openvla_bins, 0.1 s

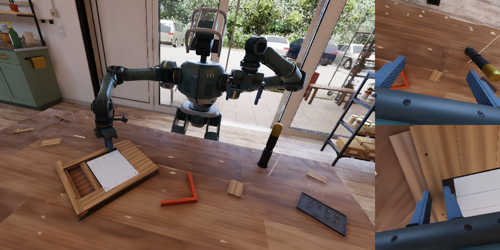R -366 105 798, -8 85 51, 70 42 -58, 23. L 232 -110 728, -9 86 51, 97 18 -14, 110. Base. Camera 563, 8 -86 -51

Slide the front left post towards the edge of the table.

128 127 130 128 127 128 32 128 128 128 128 128 128 255 128 128 128
